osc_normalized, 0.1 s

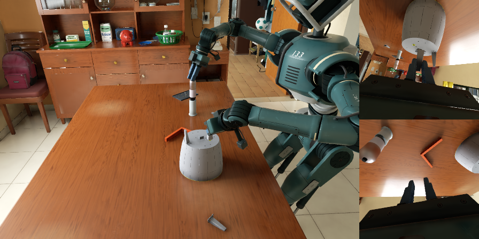R 509 -185 270, 39 16 -91, -39 92 0, 25. L 466 240 222, 27 -69 -67, 93 38 -1, 14. Base. Camera 593 1052 716, -1 -88 -48, -100 3 -3

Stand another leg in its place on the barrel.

[0.000, 0.000, 0.000, 0.000, 0.000, 0.000, 0.55, -0.002, -0.001, -0.010, 0.000, 0.000, 0.000, 1.00, 0.000, 0.000, 0.000]
